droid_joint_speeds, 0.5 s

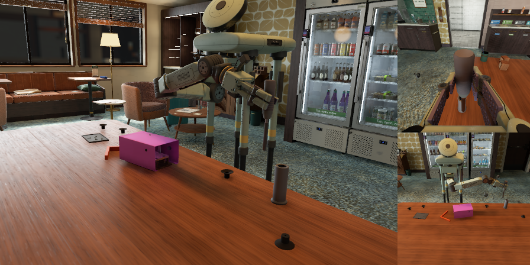R joints -10 95 -74 78 -77 38 -11, 586 668 301, -10 93 -35, 99 11 1, 31. Torso joints 579. Base. Camera 1307 1246 419, -61 -76 -24, -78 62 2

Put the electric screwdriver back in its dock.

[-0.33, -0.06, 0.04, -0.41, 0.11, 0.07, -0.32, 1.00, 0.000, 0.000, 0.000, 0.000]
